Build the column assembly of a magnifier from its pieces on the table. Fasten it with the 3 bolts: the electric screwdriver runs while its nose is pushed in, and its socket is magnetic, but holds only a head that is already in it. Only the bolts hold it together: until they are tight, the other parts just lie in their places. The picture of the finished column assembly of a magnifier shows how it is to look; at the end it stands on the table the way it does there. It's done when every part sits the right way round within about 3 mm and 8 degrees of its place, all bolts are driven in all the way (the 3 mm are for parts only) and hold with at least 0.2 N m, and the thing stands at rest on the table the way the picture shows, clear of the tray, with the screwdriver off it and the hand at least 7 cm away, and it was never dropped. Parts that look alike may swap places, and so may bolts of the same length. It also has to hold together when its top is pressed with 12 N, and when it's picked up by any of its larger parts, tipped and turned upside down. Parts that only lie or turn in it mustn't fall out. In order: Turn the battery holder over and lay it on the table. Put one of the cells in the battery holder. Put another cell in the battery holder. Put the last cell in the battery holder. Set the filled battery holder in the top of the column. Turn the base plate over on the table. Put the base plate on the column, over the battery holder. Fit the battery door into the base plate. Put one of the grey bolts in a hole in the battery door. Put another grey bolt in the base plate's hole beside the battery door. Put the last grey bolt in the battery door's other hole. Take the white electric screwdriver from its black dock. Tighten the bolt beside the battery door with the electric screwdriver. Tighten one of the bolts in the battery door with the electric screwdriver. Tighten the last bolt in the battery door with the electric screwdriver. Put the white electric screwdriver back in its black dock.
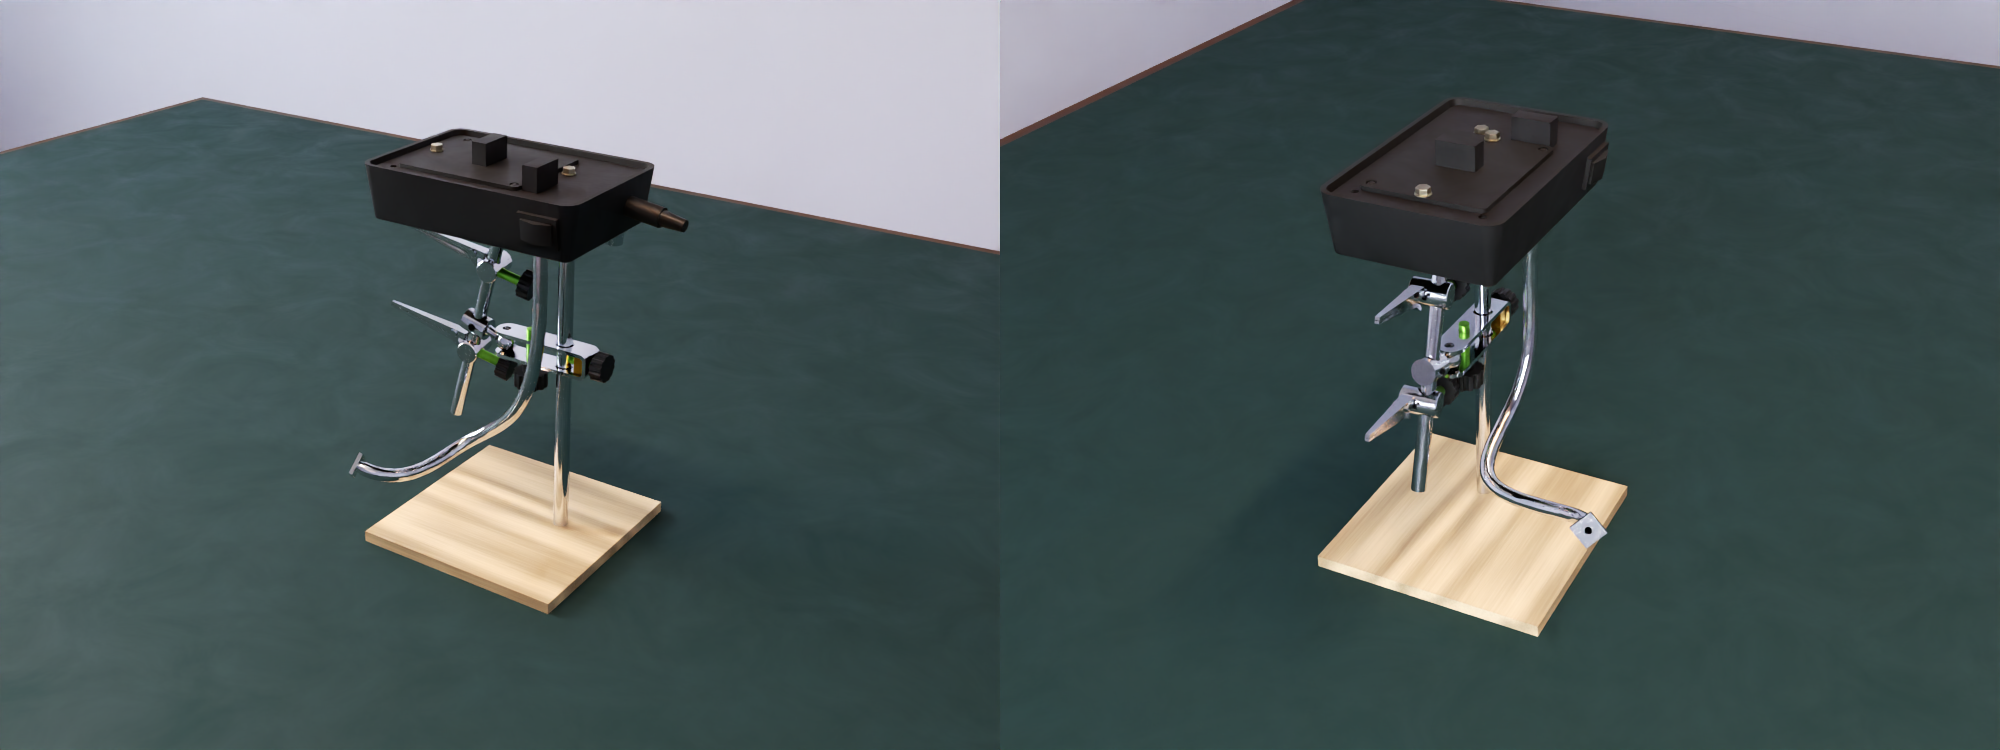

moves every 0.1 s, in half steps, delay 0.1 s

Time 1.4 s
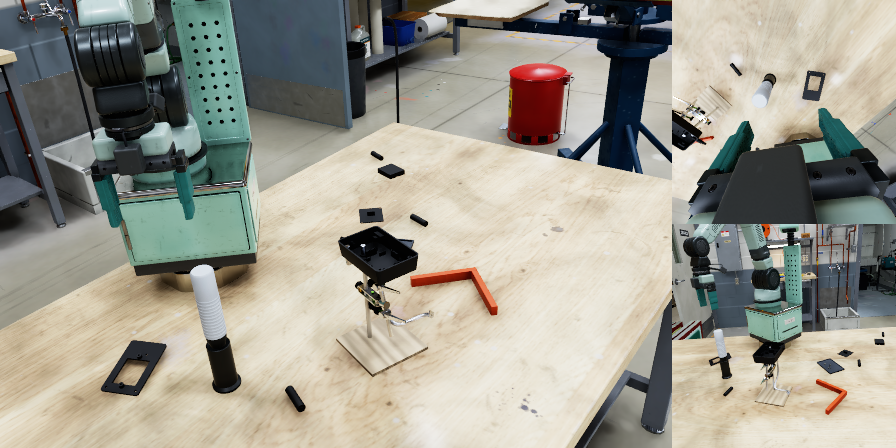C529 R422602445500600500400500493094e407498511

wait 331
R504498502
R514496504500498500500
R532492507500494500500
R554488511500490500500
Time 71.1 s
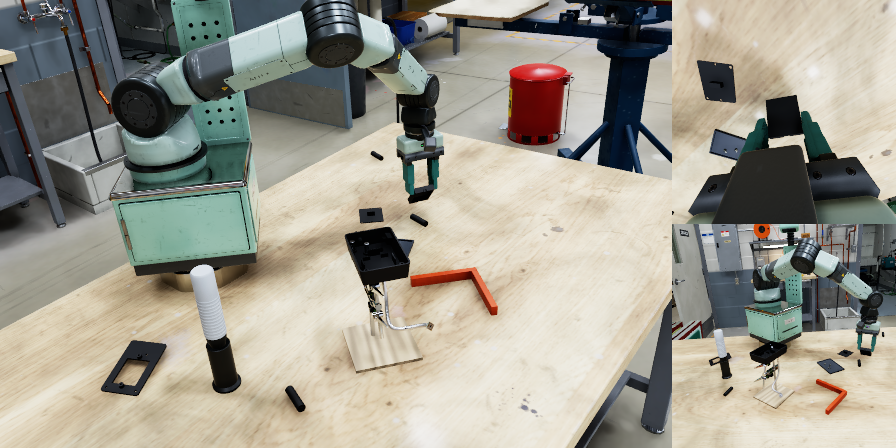C529 R532663569503599489595500530048e488556525

R520494390454512489500
R518496392454512491500
R518498388454512491500
R516502396456512491500
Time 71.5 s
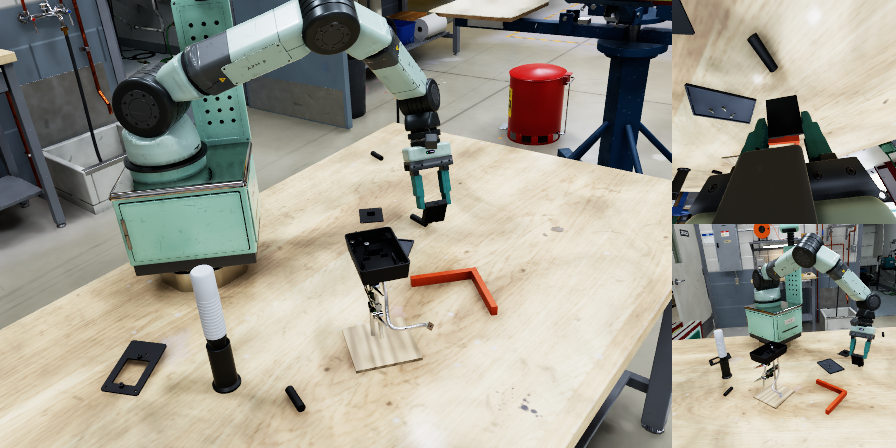C529 R536662545509590456598501521048e488554530

R516508406456512493500e514536524
R513516422454512493500
R507524446454512495500
R501526470458510497500
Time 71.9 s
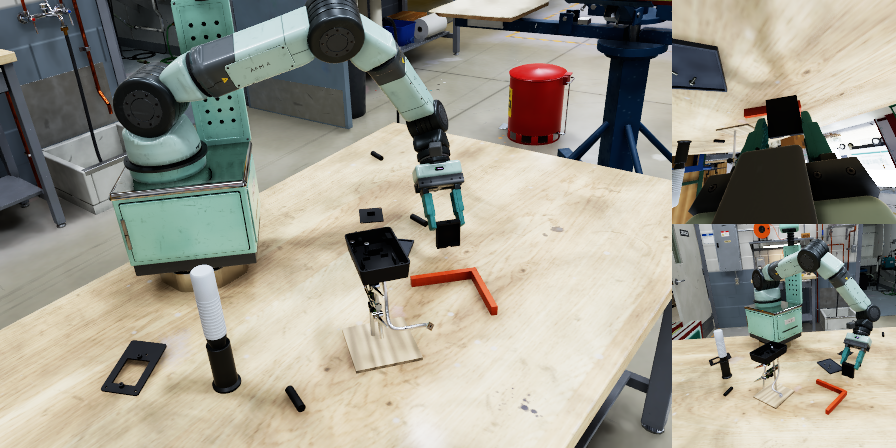C529 R539664525508570429599500511048e491564537

R500526486462508497500
R498522496470506497500
R498514500480504498500
R498506502490504500500
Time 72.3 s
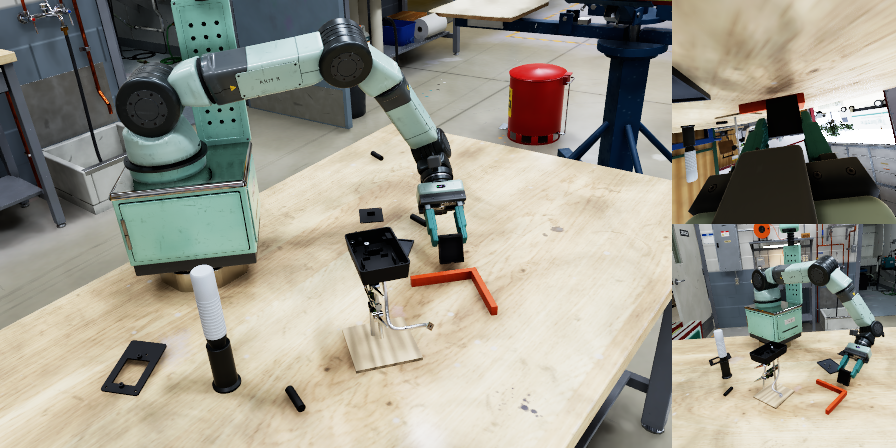C529 R539669522505550413600500505048e493577547

R500504500496502500500
hold
R500500500
hold
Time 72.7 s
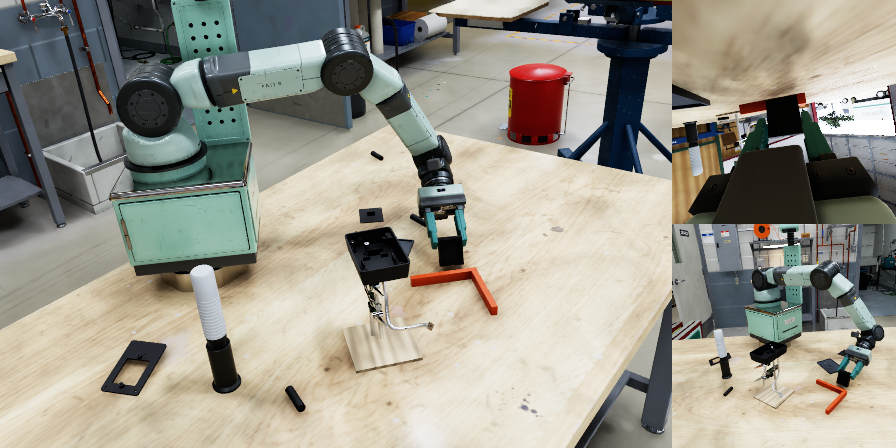C529 R539670522504547412600500504048e493579547

hold
hold
R500502504
R500504510
R498506520
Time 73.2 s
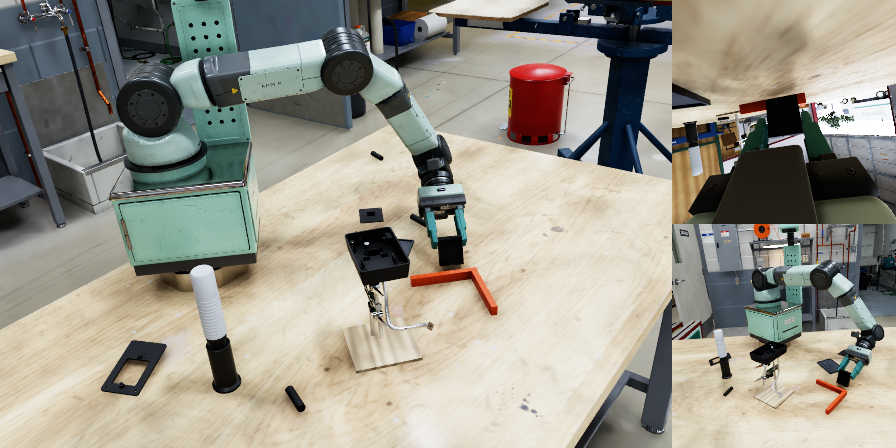C529 R539670523504547412600500504048e493579548

R499508530502500500500
R499510534508500500500
R499508532516500502500
R498508528526500502500
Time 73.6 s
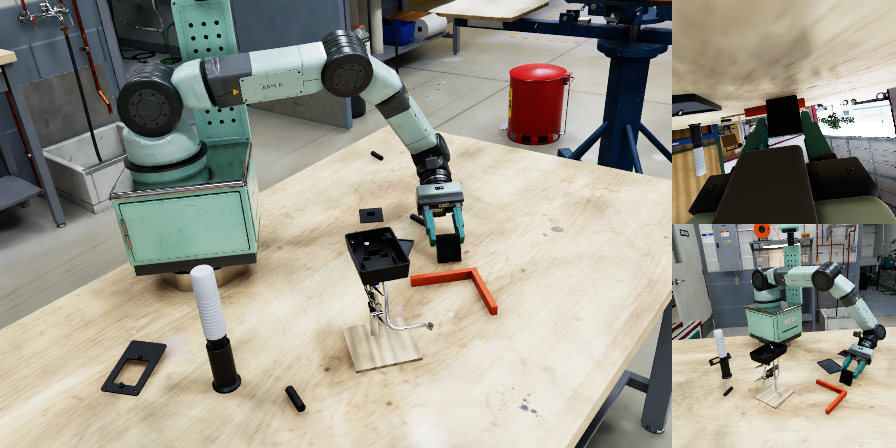C529 R539672529504550414600500504048e492580550

R498508524534500501500
R498508520538500501500
R500508518538500501500
R500508518538500501500e499470442
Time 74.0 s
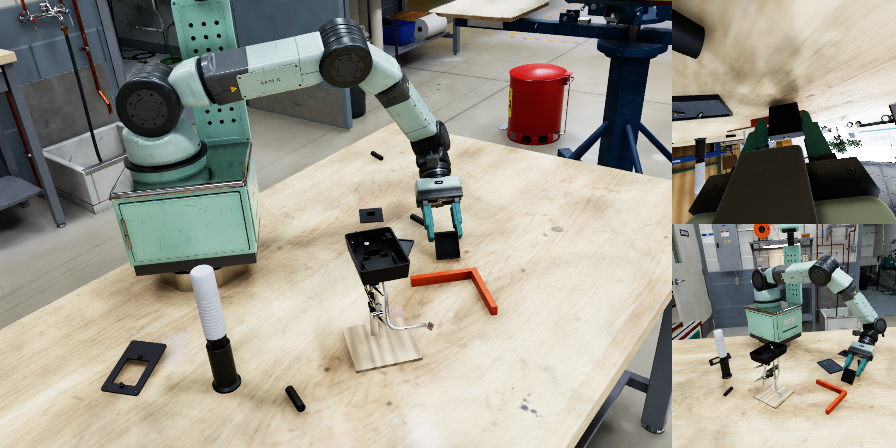C529 R539673534503569428600500504047e492571542

R500508516538500501500
R498508514538500501500
R498508514538500501500
R500508514536500501500
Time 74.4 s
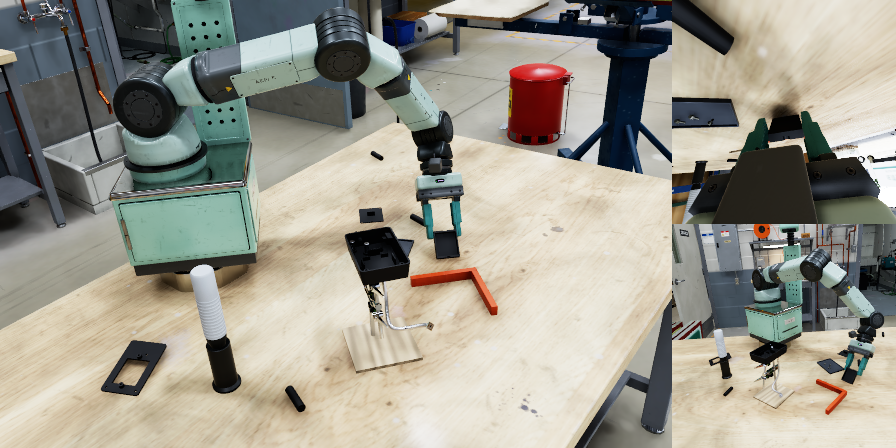C529 R539674537503586449600500505048e491566529

R500508512536500503500
R500510512538500501500
R500510508538500501500
R500510508536500501500
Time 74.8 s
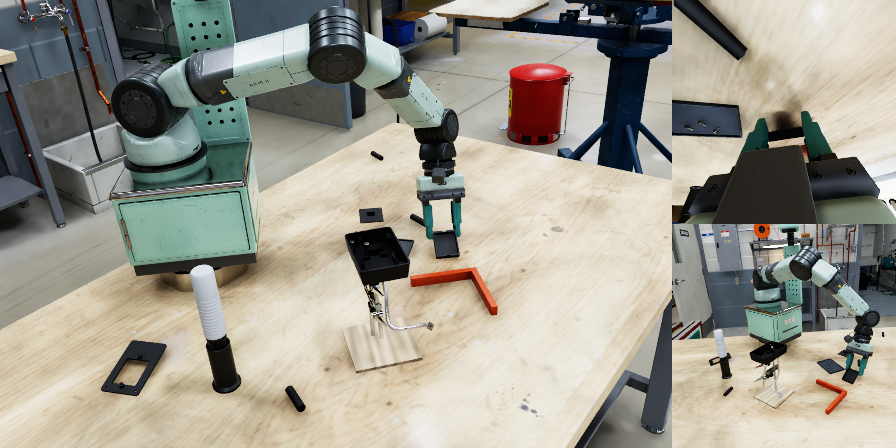C529 R539676540501597474600500505048e489565516

R500510506534500501500
R500510504530500501500
R500508502520500502500
R500506498512500500500
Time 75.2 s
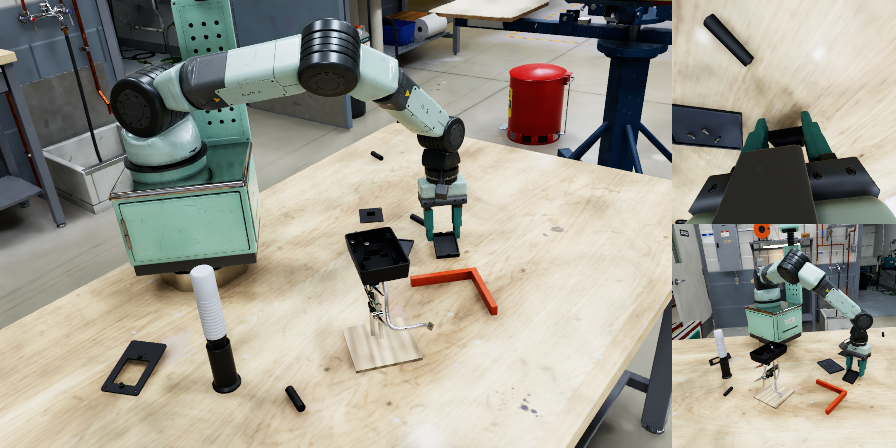C529 R539677542500600497600500504048e487568505

hold
hold
hold
hold
hold
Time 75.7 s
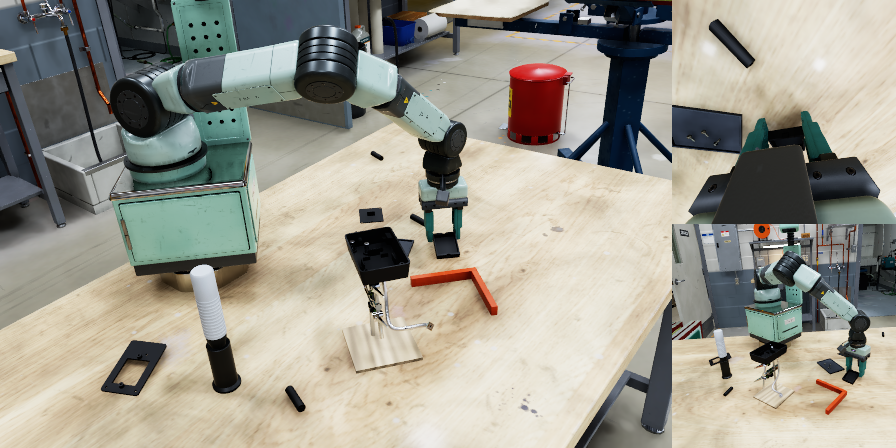C529 R539677542500600501600499504048e486568504

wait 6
R498506500
R498510502
R498514506
R500518506
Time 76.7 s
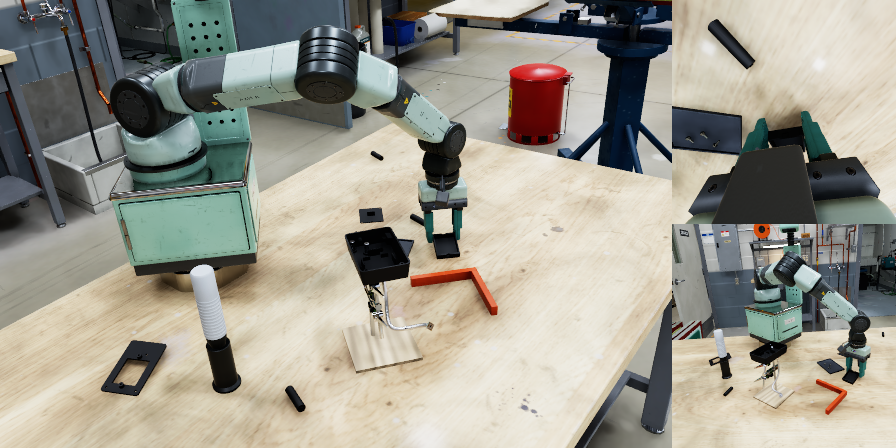C529 R539678543501600500600499504048e487569505

R500516508
R500510506
R500506504502500500514
R498504502502500500512
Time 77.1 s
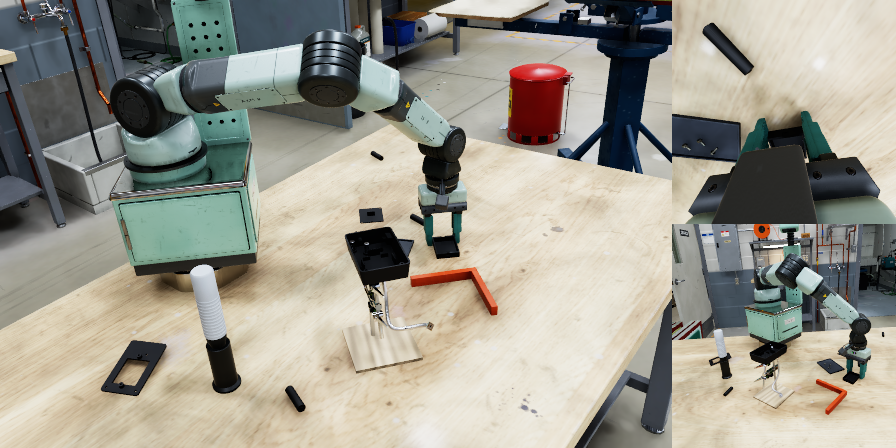C529 R539681544500600500600500504049e487571506

hold
R500500500
hold
hold
hold
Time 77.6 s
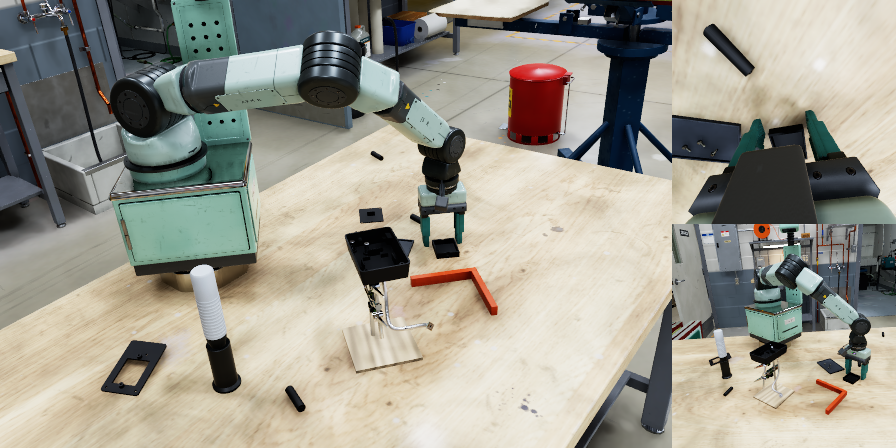C529 R539681544500600501600500504060e487571505

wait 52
R500496500
R500488500
R500478500e496490492
R500468500
R498462502500506500500
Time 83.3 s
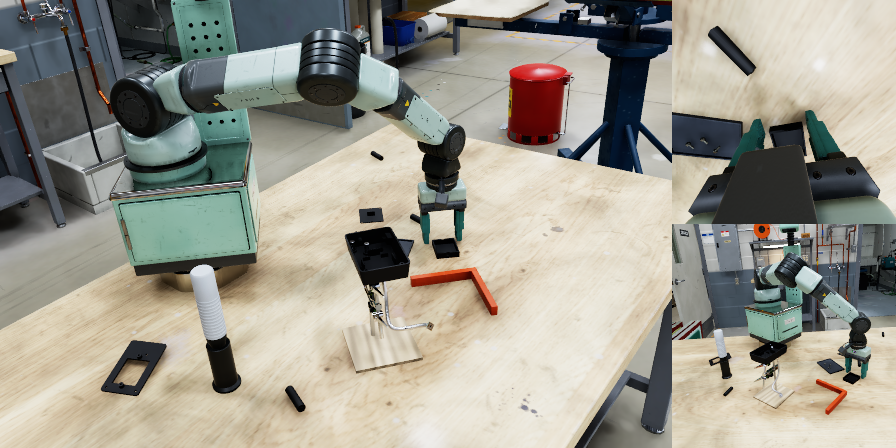C529 R539678544500600501600500504060e486568504

R496460510500512500505
R492466520500522500500
R489468530500532500512
R483474536500542502500
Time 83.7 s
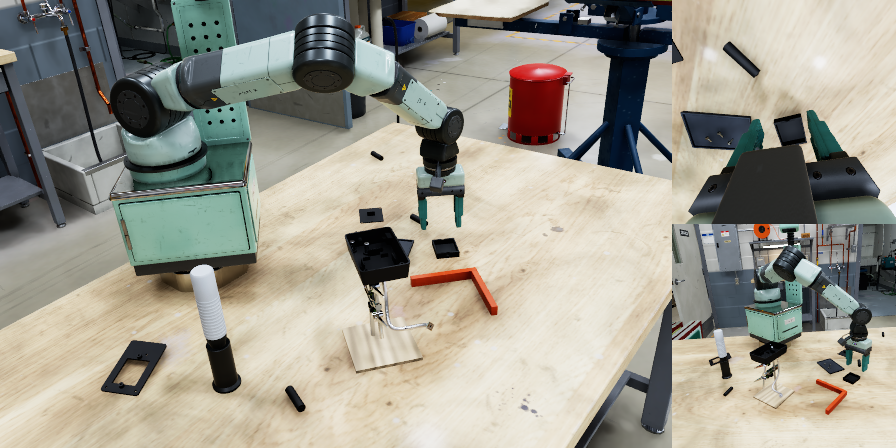C529 R537670547501600501600499492071e485561506

R481478542500550502504
R479486544500550500500
R481490542498550500500
R481494544500552500500
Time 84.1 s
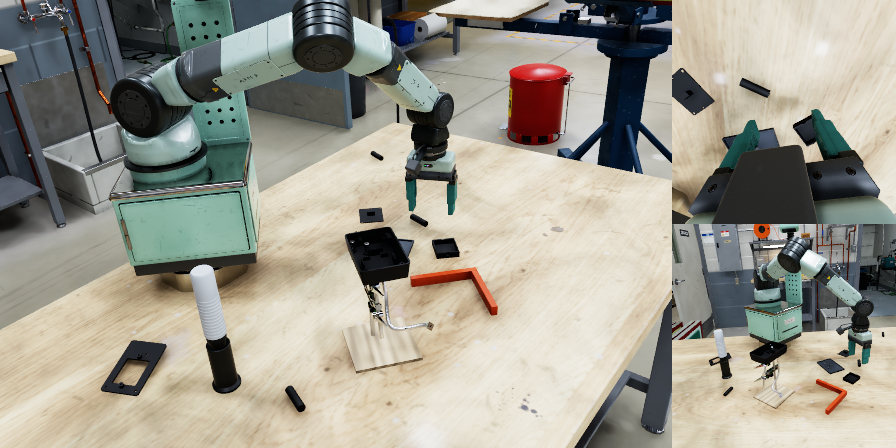C529 R533666556501600501590500457076e486554515

R481500544500550502500e503488536
R481504542500548502500
R481510540500544500500
R485518532500536500500
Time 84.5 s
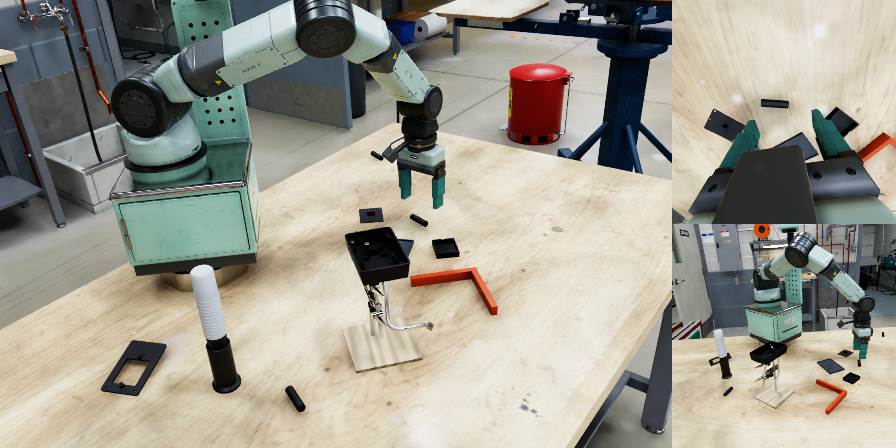C529 R529666565500600500568500427076e486552523

R490524522500526500500
R494526512500514500500
R498524504500504500500
R500518500
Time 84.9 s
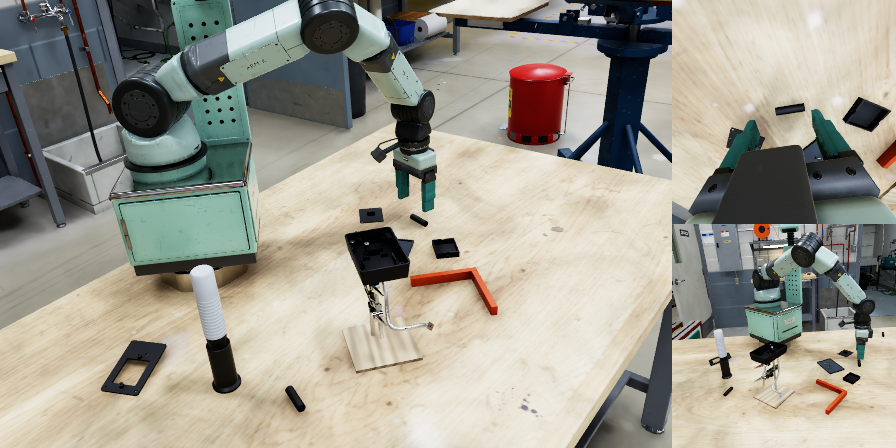C529 R527671569500600500555500417076e488554528

R500510500500500500500
hold
R500502500
hold
